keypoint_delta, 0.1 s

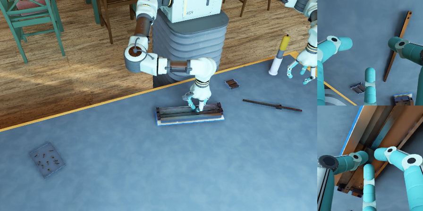R 179 933 853, -2 100 -1, -10 0 100, 14, tips 0 -12 145, 15 7 146, -15 7 146. L 659 846 971, 0 100 0, 36 0 -93, 59, tips 0 38 146, 33 -19 147, -32 -19 147. Base. Camera 986, 0 73 68, 100 0 0

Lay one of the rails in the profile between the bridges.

R501511499497500517500500488t500515491i474488483m526488483 L500500500502500496499500504t500500500i500500500m500500500 B500500500
